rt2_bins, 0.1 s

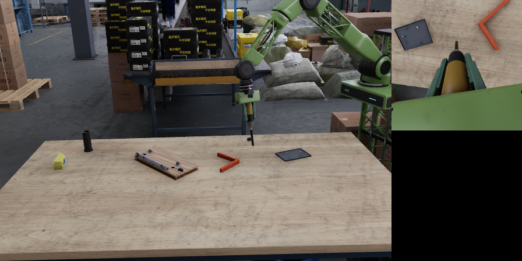R 952 146 177, 0 27 -96, 100 -2 0, 34. Base. Camera 1839 1749 845, -33 -87 -37, -93 36 -3

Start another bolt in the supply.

0 144 123 132 119 129 129 196 128 128 128
